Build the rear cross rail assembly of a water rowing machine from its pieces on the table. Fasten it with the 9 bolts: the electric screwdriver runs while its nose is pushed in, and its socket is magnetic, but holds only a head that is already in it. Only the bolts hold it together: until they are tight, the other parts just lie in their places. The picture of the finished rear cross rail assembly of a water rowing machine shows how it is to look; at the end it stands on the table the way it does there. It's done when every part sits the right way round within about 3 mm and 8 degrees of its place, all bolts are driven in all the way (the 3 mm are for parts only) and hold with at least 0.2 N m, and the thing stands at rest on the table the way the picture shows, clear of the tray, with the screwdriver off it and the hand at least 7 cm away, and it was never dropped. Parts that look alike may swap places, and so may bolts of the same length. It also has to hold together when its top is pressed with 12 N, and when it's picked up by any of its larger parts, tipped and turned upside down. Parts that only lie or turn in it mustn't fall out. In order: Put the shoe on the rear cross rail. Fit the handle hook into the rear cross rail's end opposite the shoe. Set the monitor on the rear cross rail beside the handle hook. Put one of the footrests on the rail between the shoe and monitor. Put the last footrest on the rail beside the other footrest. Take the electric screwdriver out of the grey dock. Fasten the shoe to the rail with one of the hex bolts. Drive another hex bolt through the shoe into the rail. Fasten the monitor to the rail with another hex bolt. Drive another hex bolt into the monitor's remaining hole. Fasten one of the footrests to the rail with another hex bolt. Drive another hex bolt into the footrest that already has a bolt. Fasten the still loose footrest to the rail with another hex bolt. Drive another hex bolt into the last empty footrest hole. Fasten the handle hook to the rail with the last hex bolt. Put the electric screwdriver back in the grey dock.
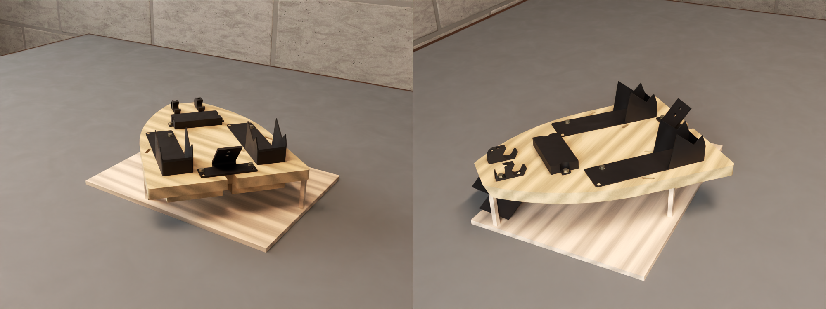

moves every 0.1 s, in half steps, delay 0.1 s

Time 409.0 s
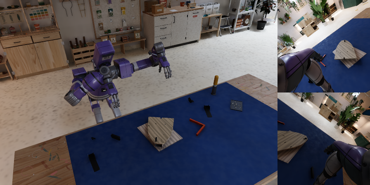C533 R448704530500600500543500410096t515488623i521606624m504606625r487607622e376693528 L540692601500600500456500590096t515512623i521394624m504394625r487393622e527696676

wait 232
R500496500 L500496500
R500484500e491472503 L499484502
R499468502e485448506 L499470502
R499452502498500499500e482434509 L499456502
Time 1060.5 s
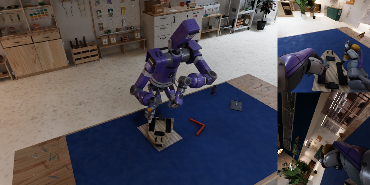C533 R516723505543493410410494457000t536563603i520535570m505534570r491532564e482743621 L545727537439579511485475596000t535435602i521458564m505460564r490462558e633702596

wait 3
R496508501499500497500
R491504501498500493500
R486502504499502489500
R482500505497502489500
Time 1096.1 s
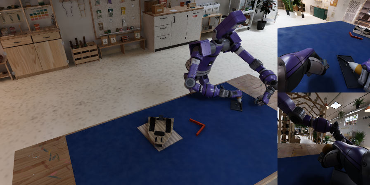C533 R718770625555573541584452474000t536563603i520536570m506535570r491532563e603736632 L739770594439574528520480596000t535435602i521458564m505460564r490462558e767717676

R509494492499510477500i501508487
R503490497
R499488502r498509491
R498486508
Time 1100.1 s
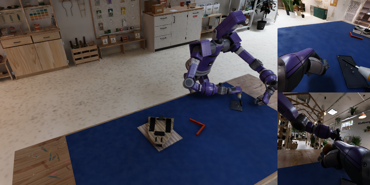C533 R720764632558570541581449472000t536563603i520536570m505534569r491532563e600735632 L739770594439574528520480596000t535435602i521458564m505460564r490462558e767717676

R481506500502476545500m500510491
R479504499501476547500e529450442
R479502499501476547500
R479498499501476547500
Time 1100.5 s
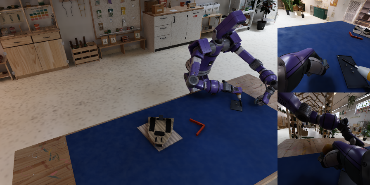C533 R715767633527583550596477487000t536563603i520536570m505535569r491532563e605723618 L739770594439574528520480596000t535435602i521458564m505460564r490462558e767717676

R480496498502476545500
R480496498502476545500
R480496498502476545500
R480494498501476547500
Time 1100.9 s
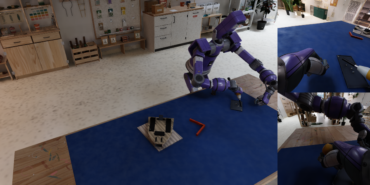C533 R709767632491584553600509503000t536563603i520536570m505535569r491532563e614717610 L739770594439574529520480596000t535435602i521458564m505460564r490462558e767717676

R482492498501474547500
R484490497503474547500e576470479
R485490495504474546500
R485488493502474545500
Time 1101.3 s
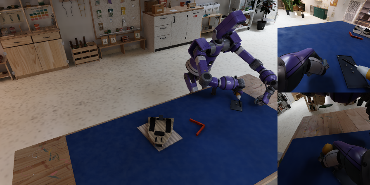C533 R703765632455573551589541520000t536563603i520536570m505535569r491532563e628712606 L739771594439574529520480596000t535435602i521458564m505460564r490462558e767717676

R487488496503476543500
R489486496503476543500
R491490495502478539500
R494494494503482530500
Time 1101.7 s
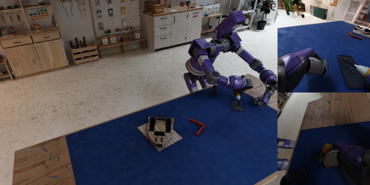C533 R699762630427553542568565535000t536563603i520536570m505535569r491532563e644708605 L739770594440574528520480596000t535435602i521458564m505460564r490462558e767717676

R497502495502488520500
R499510496
R501514496
R501514496498498499500
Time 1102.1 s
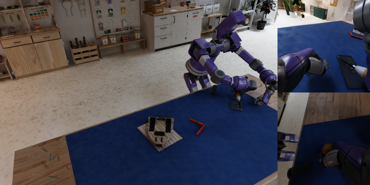C533 R698763628418543538556572540000t536563603i520536570m505535569r491532563e654708608 L739770594439574528520480596000t535435602i521458564m505460564r490462558e767717676

R501512496
hold
Rr499509490
R500500500501500498500
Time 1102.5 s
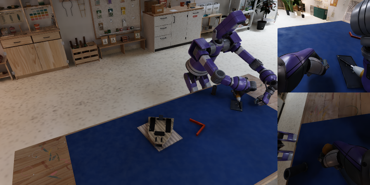C533 R698765628418544536556573539000t536563603i520536570m506535569r491532563e654708608 L739770594439574528520480596000t535435602i521458564m505460564r490462558e767717676

hold
R500500500
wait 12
Rr500509491
hold
hold
hold
Rr499509491
hold
hold
hold
hold
hold
hold
hold
hold
R499500497
R498500493
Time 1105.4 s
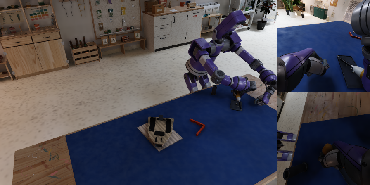C533 R698765628418544536556573539000t536563603i520536570m506535569r491532563e654708608 L739770594439574528520480596000t535435602i521458564m505460564r490462558e767717676

R499498489
R500498487
R501498490i500508487
R501500492500500500500
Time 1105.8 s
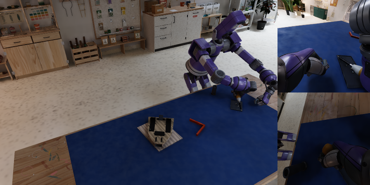C533 R698765626418544536556573539000t536563603i520536570m506535569r491532563e654707608 L739770594439574528520480596000t535435602i521458564m505460564r490462558e767717676

R498500493
R498500493
R500500494i501508487
R502502494
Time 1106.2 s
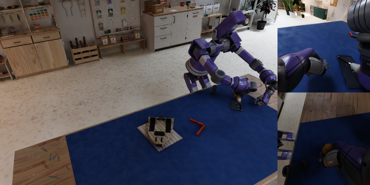C533 R698765624418544536556573539000t536563603i519536570m505535569r491532563e654707608 L739770594439574528520480596000t535435602i521458564m505460564r490462558e767717676

R503504497501502496500
R504506499501506490500e487498494
R506508500501510479500
R508510502499514470500
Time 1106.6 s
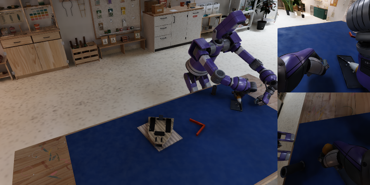C533 R698765624420547538559572537000t536563603i519536570m506535569r491532563e653707608 L739770594439574528520480596000t535435602i521458564m505460564r490462558e767717676

R510510503499516466500i501508487r499509491
R512510502499518464500
R512508502501516465500
R512508502500518462500
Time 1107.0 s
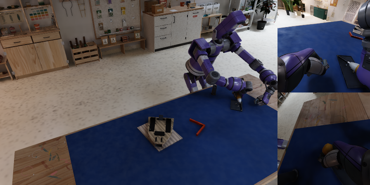C533 R701768625437564544577557527000t536563603i520536570m506535569r491532563e642709605 L739770594439574528520480596000t535435602i521458564m505460564r490462558e767717676

R515508501500518462500
R515506501500518462500
R515506501499516464500
R515506499498518461500e445516514
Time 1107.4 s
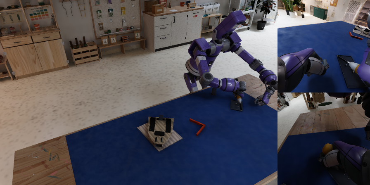C533 R704770626461577550592536515000t536563603i520536570m506535569r491532563e629712606 L739770594439574528520480596000t535435602i521458564m505460564r490462558e767717676

R515504499499518464500
R515504499499516464500i502508487m499510491
R515504499497516463500
R516502497498518461500
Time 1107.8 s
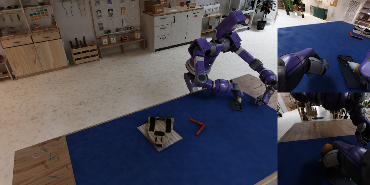C533 R708771626488585552599512502000t536563603i520536570m505535569r491532563e618716609 L739770594439574528520480596000t535435602i521458564m505460564r490462558e767717676

R516500495498516461500
R515502494497516463500i501508487m500510491
R515500494499518464500
R514500496499518464500
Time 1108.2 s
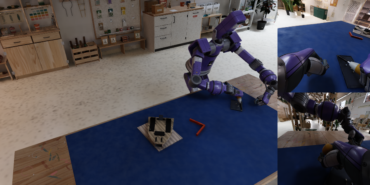C533 R712772626518586549598486489000t536563603i520536570m505535569r491532563e609721615 L739770594439574528520480596000t535435602i521458564m505460564r490462558e767717676

R514498496500516462500
R513496494500516462500
R515494494499518464500
R515494494497518463500
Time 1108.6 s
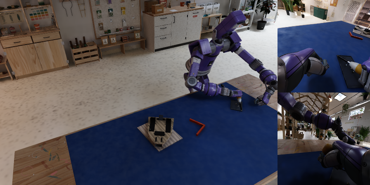C533 R716771625545578543589461478000t536563603i520536570m505535569r491532563e603728624 L739770594439574528520480596000t535435602i521458564m505460564r490462558e767717676

R512496496499514470500
R508498496499510479500
R501500498501500498500
R494502500503488518500
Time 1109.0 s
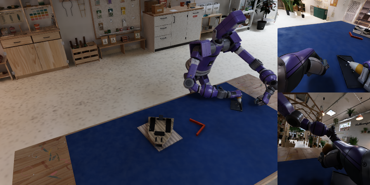C533 R719770624565567536576443469000t536563603i520536570m505535569r491532564e602738636 L739770594439574528520480596000t535435602i521458564m505460564r490462558e767717676

R489504501505482531500e504438417
R487504502505480537500
R487502502505478537500m501510491
R485502501505478537500r499509490
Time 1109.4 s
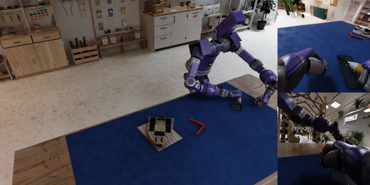C533 R717771625549577542587458476000t536563603i520536570m505535569r491532564e602728624 L739770594439574528520480596000t535435602i521458564m505460564r490462558e767717676

R485502501505480537500
R485502501504478539500
R485500501505478537500m500510491
R485498501505478537500
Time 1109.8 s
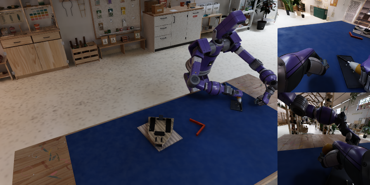C533 R713772626522585549598482487000t536563603i520536570m506535569r491532563e608720615 L739770594439574528520480596000t535435602i521458564m505460564r490462558e767717676

R487498502505480537500
R487498502504480539500
R485498501505478537500
R484496499505478537500
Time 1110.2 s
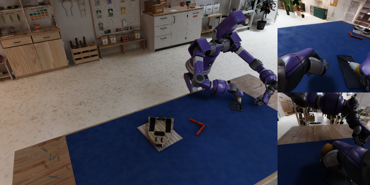C533 R709772626493585552600508500000t536563603i520536570m506534569r491532563e616715609 L739770594440574528520480596000t535435602i521458564m505460564r490462558e767717676

R484494497505478537500
R486494498505480537500
R486494498505480537500m499510491
R487494496505478537500
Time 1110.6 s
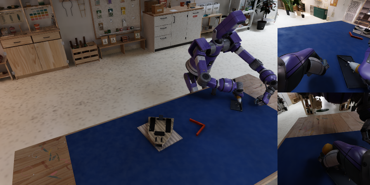C533 R705770626465579551594532514000t536563603i520536570m506534569r491532563e627711606 L739770594440574528520480596000t535435602i521458564m505460564r490462558e767717676

R487494494505478537500r500510491
R489492494505480537500
R491490495505480537500
R489490494507480538500e575484508
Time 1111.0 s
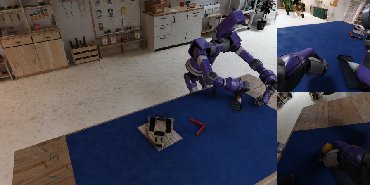C533 R701768625440566546580554526000t536563603i520536570m505534569r491532563e640708605 L739770594440574528520480596000t535435602i521458564m505460564r490462558e767717676

R492490493506480533500
R494490494505482531500
R495492496503486522500
R496490501i500508487
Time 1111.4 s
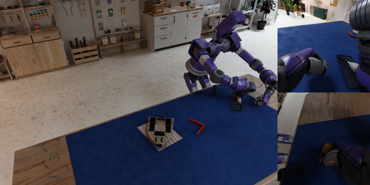C533 R699766624421548538561571536000t536563603i520536570m505534569r491532563e653706607 L739770594439574528520480596000t535435602i521458564m505460564r490462558e767717675

R496488507
R498486512r499509491
R500484519
R505480525m501510491
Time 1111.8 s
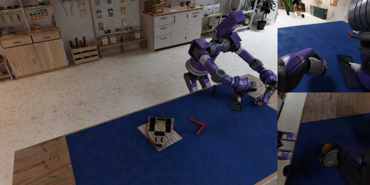C533 R698763625418544536556573539000t536563603i519536570m505535569r491532564e654705607 L739770594439574528520480596000t535435602i521458564m505460564r490462558e767717676

R506480527500500500500i501508487r499509490
R506482525
R505488518
hold
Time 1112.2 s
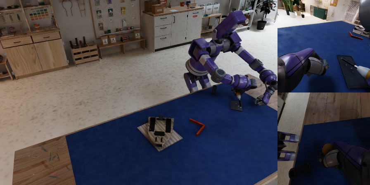C533 R699760630418544536556573539000t536563603i519536570m506535569r491532564e654705607 L739770594439574528520480596000t535435602i521458564m505460564r490462558e767717676

hold
R500500500
hold
hold
Ri502508486
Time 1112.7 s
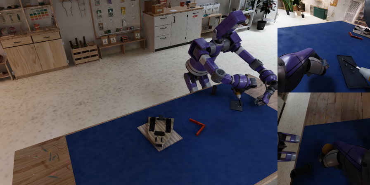C533 R699759631418543536556573539000t536563603i520536570m506535569r491532564e654705607 L739770594439574528520480596000t535435602i521458564m505460564r490462558e767717676

hold
Rm500510491r500509489
hold
hold
hold
hold
Rm499510492
hold
Ri501508487
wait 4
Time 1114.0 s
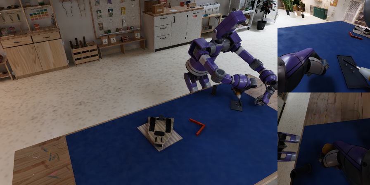C533 R699759631418543536556573539000t536563603i520536570m505535569r491532563e654705607 L739770594439574528520480596000t535435602i521458564m505460564r490462558e767717676

Rm500510491
hold
hold
hold
hold
hold
Rm501510492
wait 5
Rm500510491
hold
hold
hold
Rr499509490
Rm499510491
hold
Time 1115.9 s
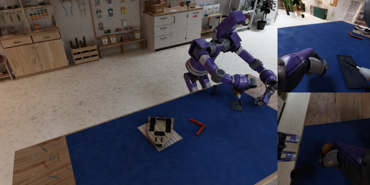C533 R699759631418543536556573539000t536563603i520536570m506535569r491532563e654705607 L739770594439574528520480596000t535435602i521458564m505460564r490462558e767717676

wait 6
Rm500510492
Ri501508487
hold
hold
hold
Rm501510491
hold
hold
hold
Rr500509489
hold
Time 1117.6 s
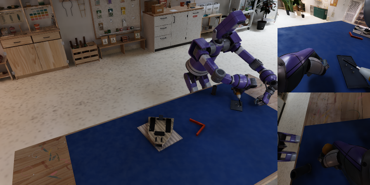C533 R699759631418543536556573539000t536563603i520536570m506535569r491532563e654705607 L739770594439574528520480596000t535435602i521458564m505460564r490462558e767717676

hold
Rm500510492
hold
hold
hold
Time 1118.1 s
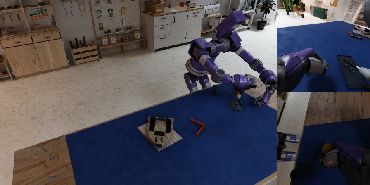C533 R699759631418543536556573539000t536563603i520536570m506535569r491532563e654705607 L739770594439574528520480596000t535435602i521458564m505460564r490462558e767717676

Rm499510491
hold
Rr499509490
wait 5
Rm500510492
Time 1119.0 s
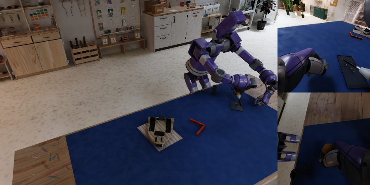C533 R699759631418543536556573539000t536563603i520536570m505535569r491532563e654705607 L739770594439574528520480596000t535435602i521458564m505460564r490462558e767717676

hold
hold
hold
hold
Rm501510491
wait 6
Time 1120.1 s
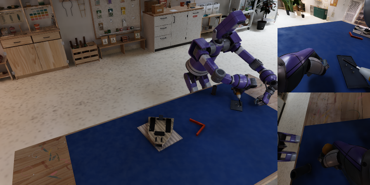C533 R699759631418543536556573539000t536563603i520536570m506535569r491532563e654705607 L739770594439574528520480596000t535435602i521458564m505460564r490462558e767717676

Rm500510492
hold
hold
hold
Rm499510491
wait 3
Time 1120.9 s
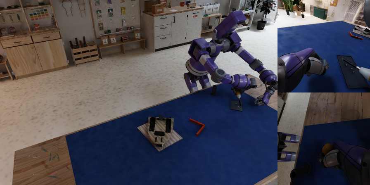C533 R699759631418543536556573539000t536563603i520536570m505535569r491532563e654705607 L739770594439574528520480596000t535435602i521458564m505460564r490462558e767717676

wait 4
Rm500510491
R500496500499502497500r500509489
R502488501499506496500
R504480499498510493500m501510492
R509482499497522484500e463490484
R513490498495536477500
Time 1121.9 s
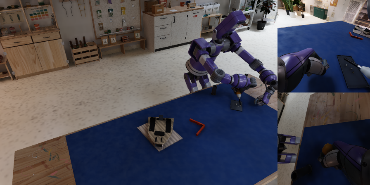C533 R699757631420545539559572537000t536563603i520536570m505535569r491532563e652704606 L739770594439574528520480596000t535435602i521458564m505460564r490462558e767717676

R515494494494546473500
R516494489495552469500
R516492482495554469500
R516490476494552468500e414502499
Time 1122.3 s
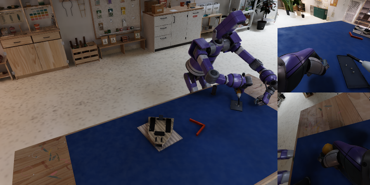C533 R703756631444559558578560515000t536563603i520536570m506535569r491532563e638704603 L739770594439574528520480596000t535435602i521458564m505460564r490462558e767717676

R514486471494552468500m499510491
R511482468494552468500
R507480465495552469500r499509490
R504476461494554468500
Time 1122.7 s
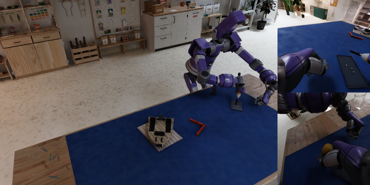C533 R708754626482569570589542482000t536563603i520536570m505535569r491532563e620705603 L739770594439574528520480596000t535435602i521458564m505460564r490462558e767717675

R499474458494552468500e420494518
R495470452494552468500 L498498499
R488470448495552469500 L486490498498500499500
R484468446495552471500 L471480493496502499500
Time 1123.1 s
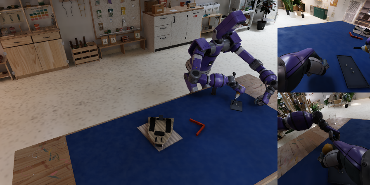C533 R710749617524571566582521448000t536563603i520536570m505535569r491532563e603704607 L739771594439574529520480596000t535435602i521458564m505460564r490462558e767717676

R476466444495552471500 L451472490494504498500
R468462443493552470500 L434460485492506498500
R460460443493550470500 L422452481489506494500
R452458442495552469500m500510492 L413444478485508493500
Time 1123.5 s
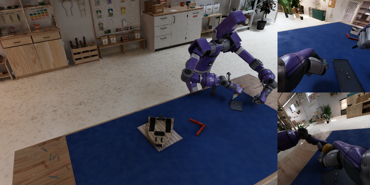C533 R707742605560564548561504421000t536563603i520536570m505535569r491532563e589704614 L730765592441576527523483596000t535435602i521458564m505460564r490462558e767717675

R447460443495550469500 L411444477484510492500
R441460443495552471500 L407442476481512494500e485482470
R434460445495552471500 L411444477477514493500
R428460445495552471500 L411446481476516490500
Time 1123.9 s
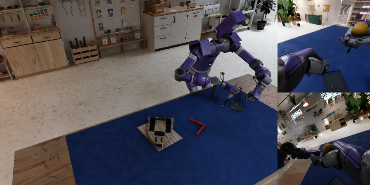C533 R697733592585549520528491404000t536563603i520536570m505535569r491532563e578710628 L711753587447582522529493596000t535435602i521458564m505460564r490462558e765714671

R419466446496550473500m501510491 L411448481474516489500
R411468445496550473500 L407444482470518488500
R406468448496548473500e500556589 L407444482466520487500
R404468452495546475500 L411448483466522487500
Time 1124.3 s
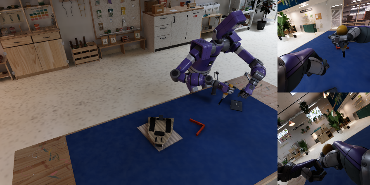C533 R681724579595530488492486401000t536563603i520536570m506535569r491532563e573721646 L693742582456589511540508591000t535435602i521458564m505460564r490462558e759711663

R402470457497542478500 L411450483465522486500
R398472458499542479500 L408448485461524485500e460474462
R400472465498538480500m500510492 L410448485458526482500
R399472467498536480500 L413448484456526481500
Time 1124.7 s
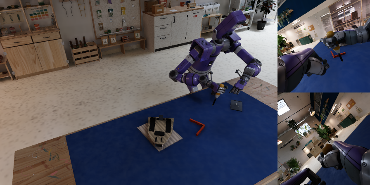C533 R661716569591514460462487409000t536563603i520536570m506535569r491532563e574730661 L675732578467594494556525579000t535435602i521458564m505460564r490462558e751707656

R399474469497534482500e515518539 L417450483456526481500
R394474470499532483500 L421452483455526483500e459462470
R400478471499526485500 L435460487463524486500e471452474
R407482476500524487500m499510491 L448468491468520488500e477452480
